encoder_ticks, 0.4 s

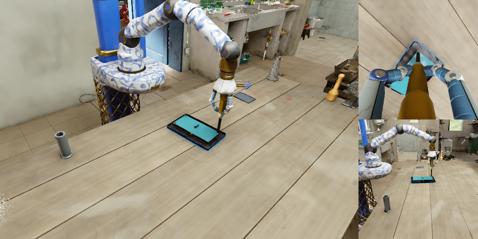R joints -14 53 -15 63 14 65 75, 653 77 154, 1 2 -100, 26 -97 -2, 21, tips 0 -20 146, 15 11 146, -16 9 146. Torso joints 531. Base. Camera 1153 -641 679, -60 56 -57, 66 75 4
1883,2652,1880,2762,2207,2788,2896,21,0,-20,146,15,11,146,-16,9,146,531,0,0,2048

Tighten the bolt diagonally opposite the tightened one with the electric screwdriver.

1885,2666,1884,2765,2211,2774,2894,28,0,13,125,-23,-13,112,22,-13,111,530,0,0,2048
